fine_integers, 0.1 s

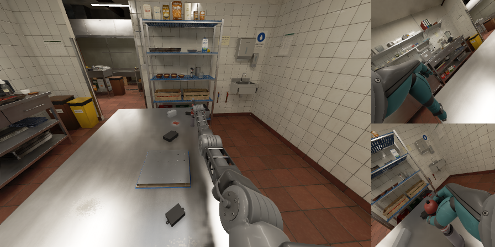R 194 -1115 943, 61 -67 -41, -74 -67 0, 23, tips 15 28 123, 23 64 124, 5 68 125, -10 42 57. L 569 243 949, 47 -17 -86, -81 29 -50, 96, tips 15 12 123, 21 -106 124, 4 -106 125, -13 -107 122. Base. Head -85 29. Camera 168 -90 1359, 8 -87 -49, -100 -9 0
19389,-111535,94307,21297,-9400,13691,2338,1470,2804,12336,2291,6448,12439,508,6836,12459,-1039,4239,5652,56877,24263,94880,-15945,22744,-6156,9600,1506,1202,12308,2109,-10567,12423,398,-10621,12529,-1253,-10688,12155,0,0,0,-14825,5117

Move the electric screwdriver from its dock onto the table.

19291,-111546,97312,21259,-9411,13724,865,2041,6734,10403,2058,4417,11652,518,4687,11518,-1062,4255,5633,56883,24179,94871,-15947,22742,-6170,9600,1506,1202,12308,2110,-10567,12423,398,-10621,12529,-1254,-10688,12155,7,5,-2,-14823,5118
